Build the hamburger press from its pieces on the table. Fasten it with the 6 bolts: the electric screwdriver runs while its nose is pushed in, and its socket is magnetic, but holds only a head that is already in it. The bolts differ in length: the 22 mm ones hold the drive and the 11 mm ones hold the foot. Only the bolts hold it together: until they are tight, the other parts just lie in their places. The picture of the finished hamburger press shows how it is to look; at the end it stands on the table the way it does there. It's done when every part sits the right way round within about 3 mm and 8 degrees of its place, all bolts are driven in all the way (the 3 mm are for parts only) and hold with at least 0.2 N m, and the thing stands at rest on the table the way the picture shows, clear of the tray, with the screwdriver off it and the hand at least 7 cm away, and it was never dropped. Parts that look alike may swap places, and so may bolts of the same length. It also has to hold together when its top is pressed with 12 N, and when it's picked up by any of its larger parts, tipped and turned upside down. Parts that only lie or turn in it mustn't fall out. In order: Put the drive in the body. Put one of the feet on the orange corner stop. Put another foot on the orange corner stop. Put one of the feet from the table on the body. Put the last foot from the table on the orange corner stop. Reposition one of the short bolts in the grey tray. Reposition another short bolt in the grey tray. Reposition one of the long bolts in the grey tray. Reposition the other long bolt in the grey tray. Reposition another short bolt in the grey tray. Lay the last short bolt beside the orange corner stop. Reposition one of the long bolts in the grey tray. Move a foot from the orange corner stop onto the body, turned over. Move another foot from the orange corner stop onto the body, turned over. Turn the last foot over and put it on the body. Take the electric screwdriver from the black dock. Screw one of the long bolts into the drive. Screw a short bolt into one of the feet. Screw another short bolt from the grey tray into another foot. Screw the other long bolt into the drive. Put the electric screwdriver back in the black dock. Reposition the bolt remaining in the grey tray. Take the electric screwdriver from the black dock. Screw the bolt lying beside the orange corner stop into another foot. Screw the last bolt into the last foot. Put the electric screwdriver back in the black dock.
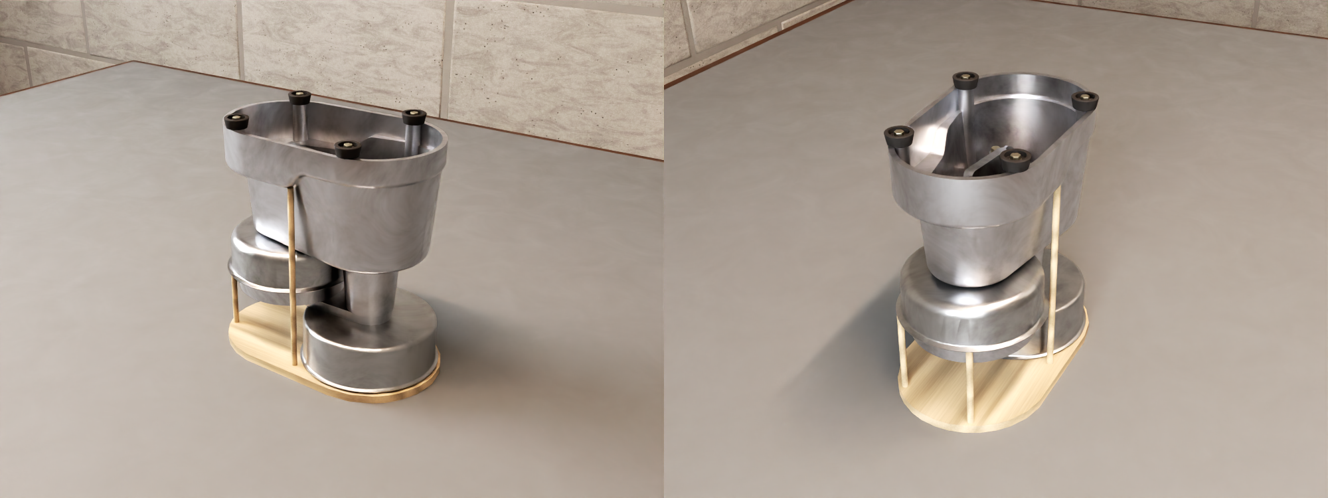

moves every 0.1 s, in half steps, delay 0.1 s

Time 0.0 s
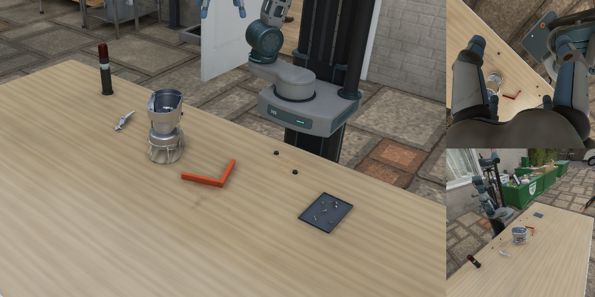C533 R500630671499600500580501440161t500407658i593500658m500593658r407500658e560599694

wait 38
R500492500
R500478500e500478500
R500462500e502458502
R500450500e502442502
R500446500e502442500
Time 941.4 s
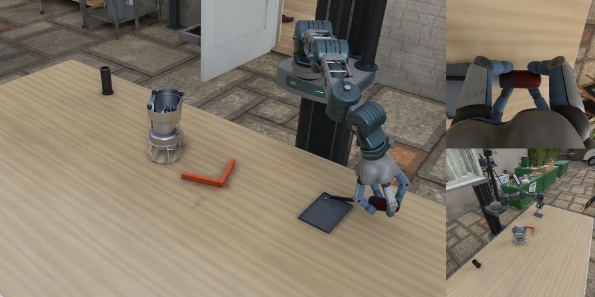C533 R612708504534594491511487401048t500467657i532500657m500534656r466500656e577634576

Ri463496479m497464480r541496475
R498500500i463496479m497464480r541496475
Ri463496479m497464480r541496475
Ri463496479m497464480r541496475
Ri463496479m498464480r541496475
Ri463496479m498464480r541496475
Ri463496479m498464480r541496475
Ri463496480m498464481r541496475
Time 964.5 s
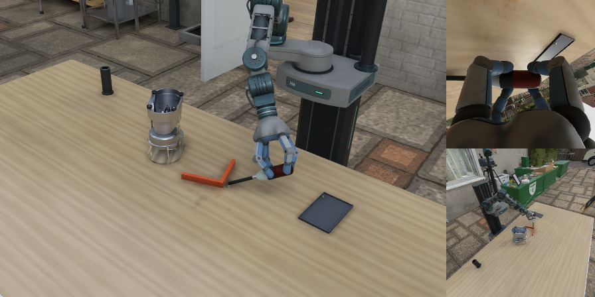C533 R546709540522574436540433437048t500468656i531500656m500534656r467500656e536612634

R500498492i463489478m499472488r540490477
Ri463489478m499472488r540490477
R500498502i463489478m499472488r540490477
R503496505i463489478m499472488r540490477
R509496502i463489478m499472488r540490477
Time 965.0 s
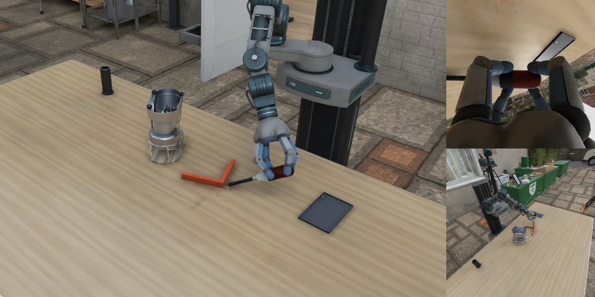C533 R546709539522574436540433437048t500468656i531500656m500534656r467500656e536613633

R514494497i463489478m499473487r540490476
R517490492i463489478m499473487r540490476
R514488491i463489478m499473487r539490476
R513490487i463489478m499473488r539490477
R508494490i463489478m499473488r539490477
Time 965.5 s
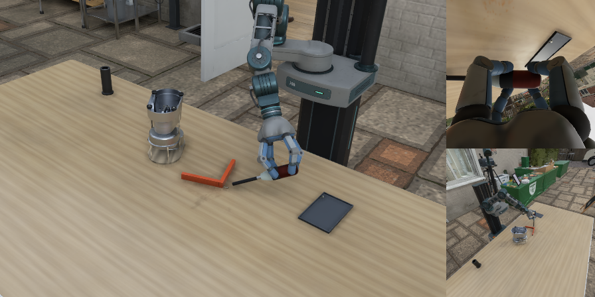C533 R549707538522574436540433437048t500468656i531500656m500534656r467500656e538612633

Ri463489478m499473488r539490477
R500496500i463489478m499473487r539490476
Ri463489478m499473487r539490476
Ri463489478m499473487r539490476
Ri463489478m499473488r539490477
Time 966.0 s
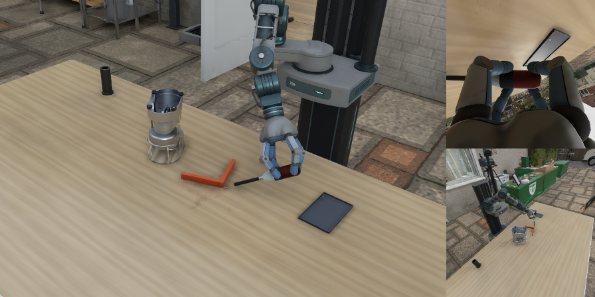C533 R550707537522574436540433437048t500468656i531500656m500534656r467500656e538612632

Ri463489478m499473488r539490477
Ri463489478m499473487r539490476
Ri463489478m499473487r539490476
Ri463489478m499473487r539490476
Ri463489478m499473487r539490476
Ri463489478m499473487r539490476
Ri463489478m499473487r539490476
Ri463489478m499473487r539490476
Ri463489478m499473487r539490476
Ri463489479m499473488r539490477
Ri463489479m499473488r539490477
Ri463489478m499473487r539490476
Ri463489478m499473487r539490476
Ri463489478m499473487r539490476
Ri463489479m499473488r539490477
Ri463489479m499473488r539490477
Ri463489478m499473487r539490476
Ri463489478m499473487r539490476
Ri463489478m499473487r539490476
Ri463489479m499473488r539490477
Ri463489479m499473488r539490477
Ri463489479m499473488r539490477
Ri463489478m499473487r539490476
Ri463489478m499473487r539490476
Ri463489479m499473488r539490477
Ri463489479m499473488r539490477
Ri463489479m499473488r539490477
Ri463489478m499473487r539489476
Ri463489478m499473487r539489476
Ri463489479m499473488r539489477
Ri463489479m499473488r539489477
Ri463489479m499473488r539489477
Ri463489479m499473488r539489477
Ri463489479m499473488r539489477
Ri463489479m499473488r539489477
Ri463489479m499473488r539489477
Ri463489479m499473488r539489477
Ri463489479m499473488r539489477
Ri463489479m499473488r539489477
Ri463489479m499473488r539489477
Ri463489479m499473488r539489477
Ri463489479m499473488r539489477
Ri463489479m499473488r539489477
Ri463489479m499473488r539489477
Ri463489479m499473488r539489477
Ri463489479m499473488r539489477
Ri463489479m499473488r539489477
Ri463489479m499473488r539489477
Ri463489479m499473488r539489477
Ri463489479m499473488r539489477
Ri463489479m499473488r539489477
Ri463489479m499473488r539489477
Ri463489479m499473488r539489477
Ri463489479m499473488r539489477
Ri463489479m499473488r539489477
Ri463489479m499473488r539489477
Ri463489479m499473488r539489477
Ri463489479m499473488r539489477
Ri463489479m499473488r539489477
Ri463489479m499473488r539489477
Ri463489479m499473488r539489477
Ri463489479m499473488r539489477
Ri463489479m499473488r539489477
Ri463489479m499473488r539489477
Ri463489479m499473488r539489477
Ri463489479m499473488r539489477
Ri463489479m499473488r539489477
Ri463489479m499473488r539489477
Rt500525488i463489479m499473488r539489477
Ri463489479m499473488r539489477
Ri463489479m499473488r539489477
Ri463489479m499473488r539489477
Ri463489479m499472488r539489477
Ri463489479m499472488r539489477
Ri463489479m499472488r539489477
Ri463489479m499472488r539489477
Ri463489479m498472488r539489477
Ri463489479m498472488r539489477
Ri463489479m498472488r539489477
Ri463489479m498472488r539489477
Ri463489479m498472488r539489477
Ri463489479m498472488r539489477
Ri463489479m498472488r539489477
Ri463489479m498472487r539489477
Ri463489479m498472487r539489477
Ri463489479m498472487r539489477
Ri463489479m498472488r539489477
Ri463489479m498472487r539489477
Ri463489479m498472487r539489477
Ri463489479m498472487r539489477
Ri463489479m498472487r539489477
Ri463489479m498472487r539489477
Ri463489479m498472487r539489477
Ri463489479m498472487r539489477
Ri463489479m498472487r539489477
Ri463489479m498472487r539489477
Ri463489479m498472487r539489477
Ri463489479m498472487r539489477
Ri463489479m498472487r539489477
Ri463489479m498472487r539489477
Ri463489479m498472487r539489477
Ri463489479m498472487r539489477
Ri463489479m498472487r539489477
Ri463489479m498472487r539489477
Ri463489479m498472487r539489477
Ri463489479m498472487r539489477
Ri463489479m498472487r539489477
Ri463489479m498472487r539489477
Ri464489479m498472487r539489477
Ri464489479m498472487r539489477
Ri464489479m498472487r539489477
Ri464489479m498472487r539489477
Ri464489479m498472487r539489477
Ri464489479m498472487r539489477
Ri464489479m498472487r539489477
Ri464489479m498472487r539489477
Ri464489479m498472487r539489477
Ri464489479m498472487r539489477
Ri464489479m498472487r539489477
Ri464489479m498472487r539489477
Ri464489479m498472487r539489477
Ri464489479m498472487r539489477
Ri464489479m498472487r539489477
Ri464489479m498472487r539489477
Ri464489479m498472487r539489477
Ri464489479m498472487r539489477
Ri464489479m498472487r539489477
Ri464489479m498472487r539489477
Ri464489479m498472487r539489477
Ri464489479m498472487r539489477
Ri464489479m498472487r539489477
Ri464489479m498472487r539489477
Ri464489479m498472487r539489477
Ri464489479m498472487r539489477
Ri464489479m498472487r539489477
Ri464489479m498472487r539489477
Ri464489479m498472487r539489477
Ri464489480m498472487r539489477
Ri464489480m498472487r539489477
Ri464489480m498472487r539489477
Ri464489479m498472487r539489477
Ri464489479m498472487r539489477
Ri464489480m498472487r539489477
Ri464489480m498472487r539489477
Ri464489480m498472487r539489477
Ri464489480m498472487r539489477
Ri464489480m498472487r539489477
Ri464489480m498472487r539489477
Ri464489480m498472487r539489477
Ri464489480m498472487r539489477
Ri464489480m498472487r539489477
Ri464489480m498472487r539489477
Ri464489480m498472487r539489477
Ri464489480m498472487r539489477
Ri464489480m498472487r539489477
Ri464489480m498472487r539489477
Ri464489480m498472487r539489477
Ri464489480m498472487r539489477
Ri464489480m498472487r539489477
Ri464489480m498472487r539489477
Ri464489480m498472487r539489477
Ri464489480m498472487r539489477
Ri464489480m498472487r539489477
Ri464489480m498472487r539489477
Ri464489480m498472487r539489477
Ri464489480m498472487r539489477
Ri464489480m498471487r539489477
Ri464489480m498471487r539489477
Ri464489480m498471487r539489477
Ri464489480m498471487r539489477
Ri464489480m498471487r539489477
Ri464489480m498471486r539489477
Ri464489480m498471486r539489477
Ri464489480m498471486r539489477
Ri464489480m498472487r539489477
Ri464489480m498472487r539489477
Rt500524489i464489480m498471487r539489477
Ri464489480m498471486r539489477
Ri464489480m498471486r539489477
Ri464489480m498471486r539489477
Ri464489480m498472486r539489477
Ri464489480m498472486r539489477
Ri464489480m498472487r539489477
Ri464489480m498472487r539489477
Ri464489480m498472487r539489477
Ri464489480m498472487r539489477
Ri464489480m498472487r539489477
Ri464489480m498472487r539489477
Ri464489480m498472487r539489477
Ri464489480m498472487r539489477
Ri464489480m498472487r539489477
Ri464489480m498472487r539489477
Ri464489480m498472487r539489477
Ri464489480m498472487r539489477
Ri464489480m498472487r539489477
Ri464489480m498472487r539489477
Ri464489480m498472487r539489477
Ri464489480m498472487r539489477
Ri464489480m498472487r539489477
Ri464489480m498472487r539489477
Ri464489480m498472486r539489477
Ri464489480m498472486r539489477
Ri464489480m498472487r539489477
Ri464489480m498472487r539489477
Ri464489480m498472487r539489477
Ri464489480m498472487r539489477
Ri464489480m498472486r539489477
Ri464489480m498472486r539489477
Ri464489480m498472487r539489477
Ri464489480m498472487r539489477
Ri464489480m498472487r539489477
Ri464489480m498472486r539489477
Ri464489480m498472486r539489477
Ri464489480m498472487r539489477
Ri464489480m498472487r539489477
R499488494504502501500i464489480m498472487r539489477
R498480484509504502500i464489480m498472486r539489477
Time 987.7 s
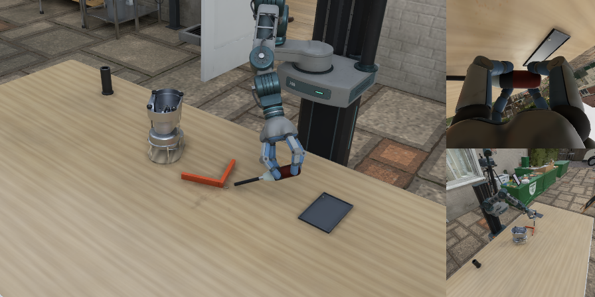C533 R550707537522574436540434437048t500468656i531500656m500534656r467500656e538612632

R498476466519512502500i464489480m498472487r539489477
R498484453528520504500i464489480m498472487r539489477
R497498451528520504500i464489480m498472487r539489477
R497514460523518503500i464489480m498472486r539489477
R493526479513510503500i464489480m498472486r539489477
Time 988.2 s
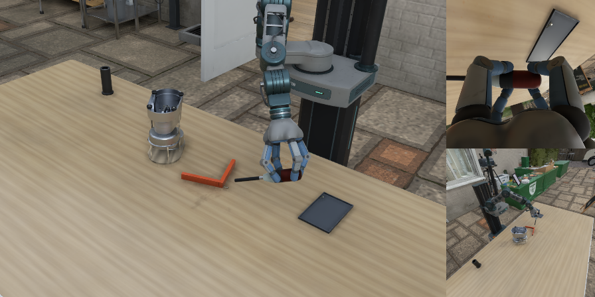C533 R549704527513585450531448420048t500468656i531500656m500534656r467500656e542611623

R493528495i464489480m498472487r539489477
R489524507i464489480m498472487r539489477
R489514505i464489480m498472487r539489477
Ri464489480m498472486r539489477
R498500500i464489480m498472486r539489477
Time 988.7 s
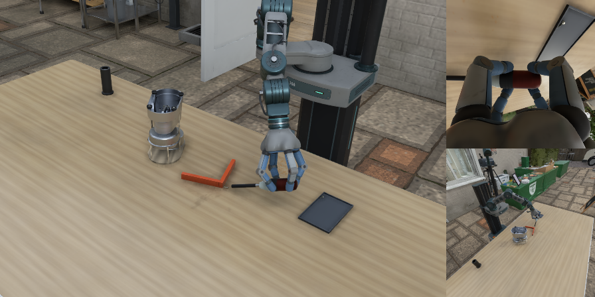C533 R547710526511587453530451418048t500468656i531500656m500534656r467500656e542615618

Ri464489480m498472487r539489477
Ri464489480m498472487r539489477
Ri464489480m498472487r539489477
Ri464489480m498472487r539489477
Ri464489480m498472487r539489477
Ri464489480m498472487r539489477
Ri464489480m498472487r539489477
Ri464489480m498472486r539489477
Ri464489480m498472486r539489477
Ri464489480m498472487r539489477
Ri464489480m498472487r539489477
Ri464489480m498472487r539489477
Ri464489480m498472487r539489477
Ri464489480m498472487r539489477
Ri464489480m498472487r539489477
R498500502i464489480m498472487r539489477
R495504503498502500500i464489480m498472487r539489477
R491506506i464489480m498472486r539489477
R491506506i465489480m498472486r539489477
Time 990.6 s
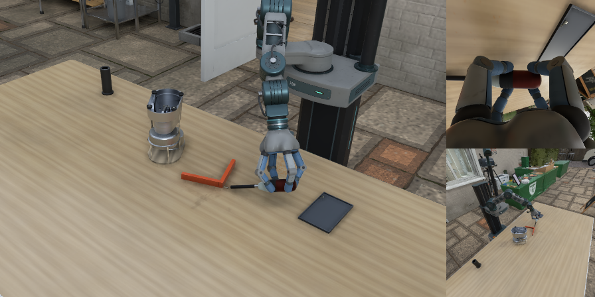C533 R546711526511587452529451418048t500468656i531500656m500534656r467500656e542615618

R493502504i465489480m498472487r539489477
R493500504i464489480m498472487r539489477
R491500506i464489480m498472486r539489477
R491498506i464489480m498472486r539489477
R495498503502498500500i464489480m498472486r539489477
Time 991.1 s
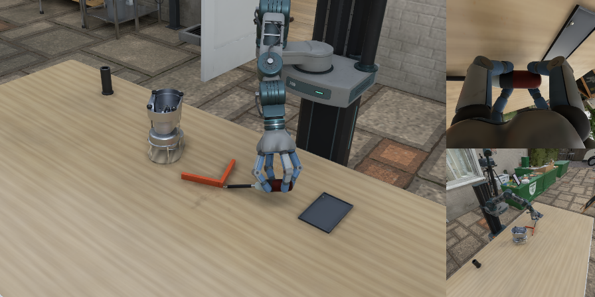C533 R544712528511587452529451418048t500468656i531500656m500534656r467500656e541615619

R494500501510496498500i464489480m498472486r539489477
R494500499517494494500i464489480m498472487r539489477
R493498497524494490500i464489480m498472487r539489477
R496498499528492487500i464489480m498472486r539489477
R496498499530490487500i465489480m498472486r539489477
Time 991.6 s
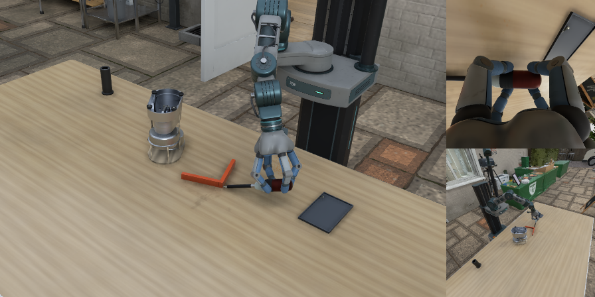C533 R544712528517592464531460414048t500468656i531500656m500534656r467500656e538617614

R496498499530488489500i465489480m498472486r539489477
R495500497528488489500i465489480m498472486r539489477
R494500499528490489500i465489480m498472487r539489477
R494500499526492490500i465489480m498472487r539489477
R498500500519494492500i465489480m498472486r539489477
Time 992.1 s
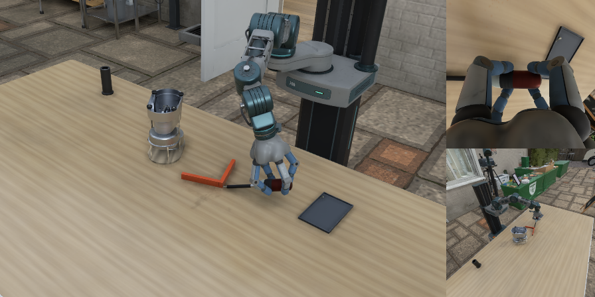C533 R543712528530595491537480409047t500468656i531500656m500534656r467500656e534625600

R504496499509496496500i465489480m498472486r539489477
R510490498i465489480m498472486r539489477
R518484496i465489480m498472486r539489477
R516484496i465489480m497472486r539489477
R508490498i465489480m497472486r539489477
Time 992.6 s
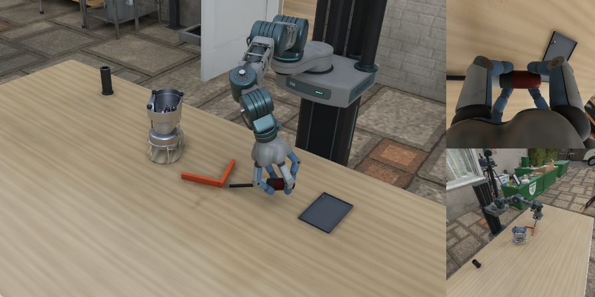C533 R546710527532595497539484409047t500468656i531500656m500534656r467500656e535629593

Ri465489481m497472487r539489477
Ri465489481m497472487r539489477
Ri465489480m497472486r539489477
Ri465489480m497472486r539489477
Ri465489481m497472487r539489477
Ri465489481m497472487r539489477
Ri465489481m497472487r539489477
Ri465489481m497472487r539489477
Ri465489481m497472487r539489477
Ri465489481m497472487r539489477
Ri465489481m497472487r539489477
Ri465489481m497472487r539489477
Ri465489481m497472487r539489477
Ri465489481m497472487r539489477
Ri465489481m497472487r539489477
Ri465489481m497472487r539489477
Ri465489481m497472487r539489477
Ri465489481m497472487r539489477
Ri465489481m497472487r539489477
Ri465489481m497472487r539489477
Ri465489481m497472487r539489477
Ri465489481m497472487r539489477
Ri465489481m497472487r539489477
Ri465489481m497472487r539489477
Ri465489481m497472487r539489477
Ri465489481m497472487r539489477
Ri465489481m497472487r539489477
Ri465489481m497472487r539489477
Ri465489481m497472487r539489477
Ri465489481m497472487r539489477
Ri465489481m497472487r539489477
Ri465489481m497472487r539489477
Ri465489481m497472487r539489477
Ri465489481m497472487r539489477
Ri465489481m497472487r539489477
Ri465489481m497472487r539489477
Ri465489481m497472487r539489477
Ri465489481m497472487r539489477
Ri465489481m497472487r539489477
Ri465489481m497472487r539489477
Ri465489481m497472487r539489477
Ri465489481m497472487r539489477
Ri465489481m497472487r539489477
Ri465489481m497472487r539489477
Ri465489481m497472487r539489477
Ri465489481m497472487r539489477
Ri465489481m497472487r539489477
Ri466489481m497472487r539489477
Ri466489481m497472486r539489477
Ri466489481m497472486r539489477
Ri466489481m497472487r539489477
Ri466489481m497472487r539489477
Ri466489481m497472487r539489477
Ri466489481m497472486r539489477
Ri466489481m497472486r539489477
Ri466489481m497472486r539489477
Ri466489481m497472487r539489477
Ri466489481m497472487r539489477
Ri466489481m497472486r539489477
Ri466489481m497472486r539489477
Ri466489481m497472486r539489477
Ri466489481m497472486r539489477
Ri466489481m497472486r539489477
Ri466489481m497472486r539489477
R502494500i466489481m497472486r539489477
R503486497i466489481m497472486r539489477
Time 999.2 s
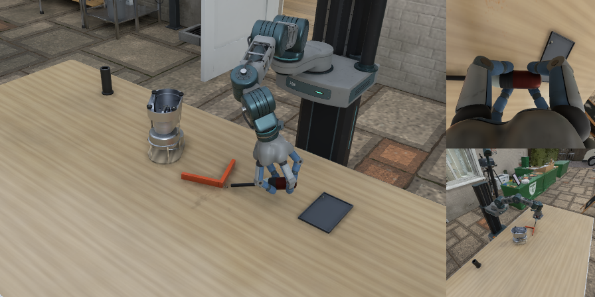C533 R546709527533595497539484409047t500468656i531500656m500534655r467500656e536628593

R505480495497504503500i466489482m497472487r539489477
R501478494487510507500i466489482m497472487r539489477e504458534
R495476495476518510500i466489481m497472486r539489477
R490478494462526515500i466489481m497472486r539489477
R491482490453530517500i466489482m497472487r539489477
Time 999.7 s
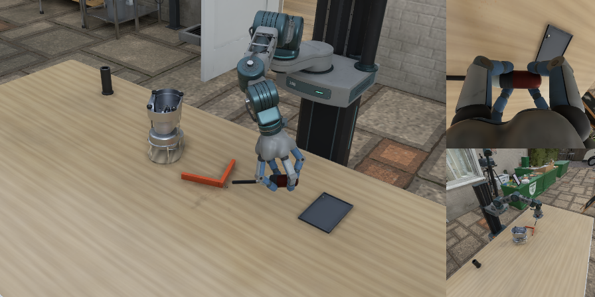C533 R547705525528595487533477408047t500468656i531500656m500534656r467500656e537621599

R491486490449532518500i466489482m497472487r539489477e528442580
R490490490453532517500i466489482m497472487r539489477
R494502491464524514500i466489482m497472487r539489477
R496510493477514509500i466489482m497472487r539489477
R499518496489508505500i466489482m497472487r539489477
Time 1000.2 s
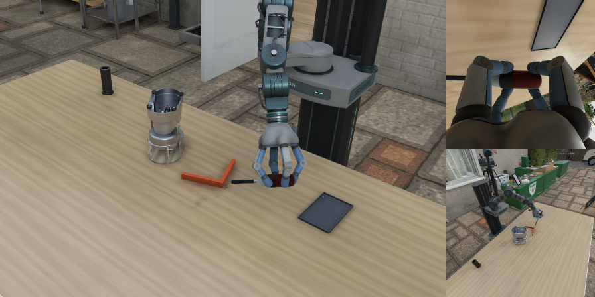C533 R544703521507584445515445418047t500468656i531500656m500534656r467500656e543609616

R500516498i466489482m497472487r539489477
Ri466489482m497472487r539489477
R500500500i466489482m497472487r539489477
Ri466489482m497472487r539489477
Ri466489482m497472487r539489477
Ri466489482m497472487r539489477
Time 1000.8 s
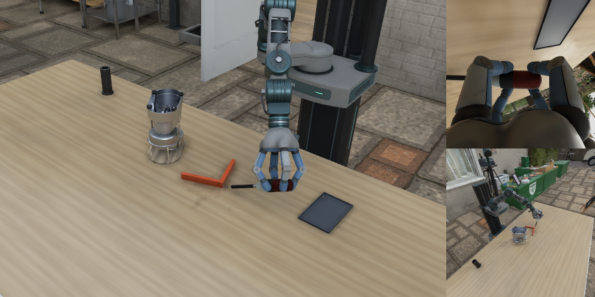C533 R543707520503581441514441420047t500468656i531500656m500534656r467500656e544611616

Ri466489482m497472487r539489477
Ri466489482m497472487r539489477
Ri466489482m497472487r539489477
Ri466489482m497472487r539489477
Ri466489482m497472487r539489477
Ri466489482m497472487r539489477
Ri466489482m497472487r539489477
Ri466489482m497472487r539489477
Ri466489482m497472487r539489477
Ri466489482m497472487r539489477
R498498502i466489482m497472487r539489477
R493500504i466489482m497472487r539489477
R486500503i466489482m497472487r539489477
R482500502i466489482m497472487r539489477
R482502504i466489482m496472487r539489477
R482504504i466489482m496472487r539489477
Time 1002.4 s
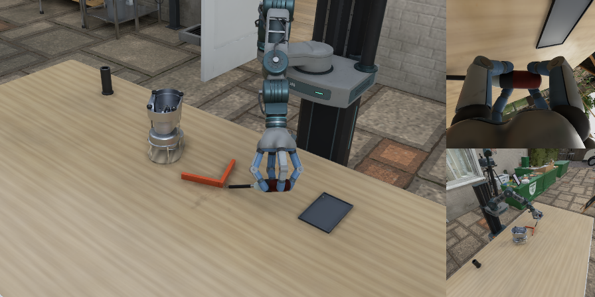C533 R541707521503581441514441420047t500468656i531500656m500534656r467500656e543611616

R484504504i466489482m496472487r539489477
R491502504i466489482m496472487r539489477
R499502504i466489482m496472487r539489477
R503500505i466489482m496472487r539489477
R504500507i466489482m496472487r539489477
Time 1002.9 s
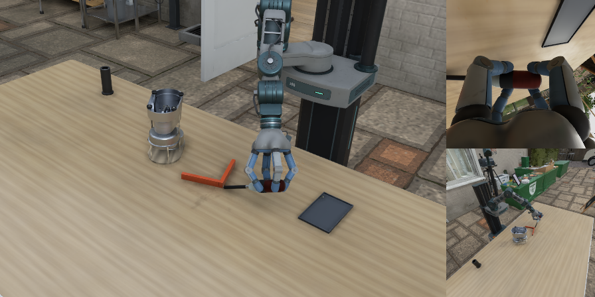C533 R538708522503581441514441420047t500468656i531500656m500534656r467500656e541612617

R504498507i466489482m496472487r539489477
Ri466489482m496472487r539489477
Ri466489482m496472487r539489477
R502498498i466489482m496472487r539489477
R505496495i466489482m496472487r539489477
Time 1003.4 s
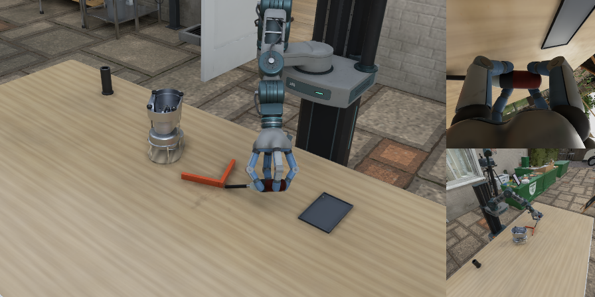C533 R539709523503581441514441420047t500468656i531500656m500534656r467500656e541611617

R509494496i466489482m496472487r539489477
R514492499i466489482m496472487r539489477
R519490502i467489482m496472487r539489477
R521490503i467489482m496472487r539489477
R517490504i467489482m496472487r539489477
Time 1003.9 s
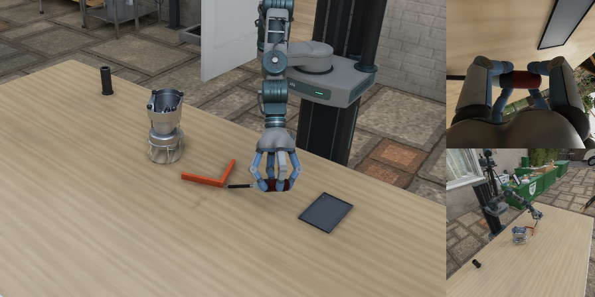C533 R542707522503581441514441420047t500468656i531500656m500534656r467500656e543610617

R509494502i467489482m496472487r539489477
Ri467489482m496472487r539489477
Ri467489482m496472487r539489477
Ri467489482m496472487r539489477
Ri467489482m496472487r539489477
Ri467489482m496472487r539489477
